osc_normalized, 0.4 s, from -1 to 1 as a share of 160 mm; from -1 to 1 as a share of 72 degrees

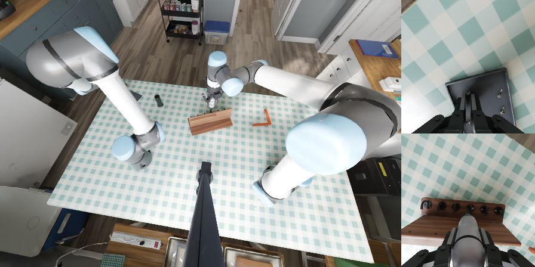R 433 16 184, 2 0 -100, 48 -88 0, 35. L 521 704 29, -3 -4 -100, 83 -56 0, 6. Camera -100 9 842, 42 6 -91, 15 -99 0

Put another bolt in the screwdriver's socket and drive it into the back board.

[-0.001, -0.001, -0.003, 0.000, 0.000, 0.000, 0.38, 0.001, 0.001, 0.015, 0.000, 0.000, 0.000, 0.97]
